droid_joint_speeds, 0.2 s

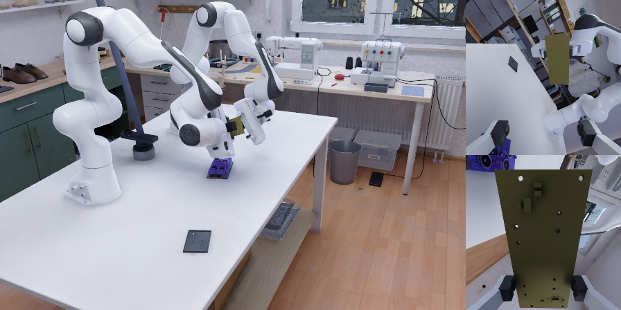R joints -16 4 18 138 81 75 -73, 521 -162 1033, -1 96 -27, -38 25 89, 63. L joints 4 20 12 137 103 80 82, 492 38 965, 0 -100 1, -49 0 87, 78. Camera 1158 -1452 1587, -39 82 -42, 91 42 -2

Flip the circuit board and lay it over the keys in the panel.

[0.22, 0.40, 0.21, -0.06, 0.57, -0.07, -0.57, 0.35, 0.01, 0.00, 0.01, 0.00, 0.01, -0.01, 0.00, 0.02]
